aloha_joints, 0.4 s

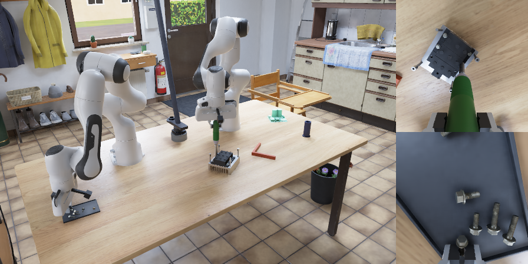R joints -23 31 -25 137 42 19 36, 330 -746 17, 0 -1 -100, 86 -51 0, 5. L joints 19 1 28 133 -1 45 23, 407 -17 234, 1 -1 -100, -42 -91 0, 30. Camera 1548 -870 845, -76 50 -41, 56 83 -3
[0.336, 0.022, 0.491, 2.325, -0.024, 0.781, 0.409, 0.38, -0.396, 0.536, -0.438, 2.400, 0.727, 0.329, 0.625, 0.06]

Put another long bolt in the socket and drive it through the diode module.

[0.337, 0.025, 0.491, 2.335, -0.030, 0.763, 0.413, 0.00, -0.396, 0.536, -0.439, 2.400, 0.727, 0.329, 0.626, 0.05]
